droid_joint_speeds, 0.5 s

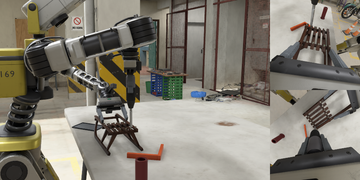R joints 107 20 -95 104 -75 87 -78, 384 -24 260, 1 0 -100, 34 94 0, 37. L joints 53 66 -84 115 -55 34 -77, 347 104 107, 3 -85 -52, -100 -3 0, 103. Torso joints 403. Base. Camera 22 -1134 447, 32 93 -16, 95 -32 0

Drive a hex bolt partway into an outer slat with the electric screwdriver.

[-0.02, 0.00, -0.01, 0.00, -0.02, -0.02, 0.00, 0.75, 0.00, 0.00, 0.00, 0.00, 0.00, 0.00, 0.00, 0.06, 0.000, 0.000, 0.000, 0.000]
